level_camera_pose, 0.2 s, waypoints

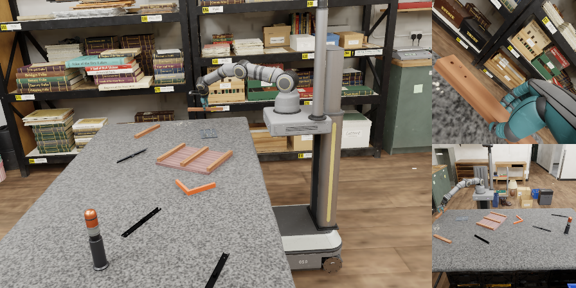R -108 644 2307, 1 100 0, 15 0 99, 21, tips 12 23 104, 17 56 105, 3 56 105. Base. Camera 743, -2 36 93, 100 6 0
R473661827501600500515500599021t500500500i500500500m500500500 B500500500

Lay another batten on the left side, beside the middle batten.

R473661826501600500512500599006t500511497i500494498m500495498
